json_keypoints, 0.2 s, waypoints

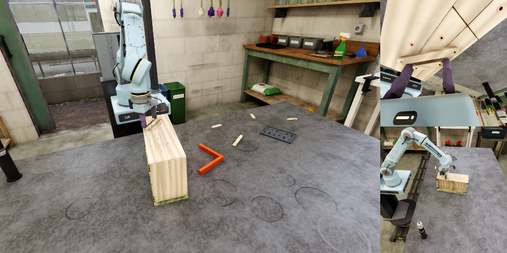R 609 -21 183, 0 0 -100, 72 -69 0, 65. Base. Camera 1273 -123 521, -81 34 -48, 40 92 -2
{"arm": {"points": [609.2, -21.2, 302.8, 578.2, 8.1, 182.9, 639.8, -50.5, 182.8]}, "base": [0.0, 0.0, 0.000]}

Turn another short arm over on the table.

{"arm": {"points": [609.2, -21.2, 303.8, 578.2, 8.2, 183.9, 639.8, -50.5, 183.8]}}
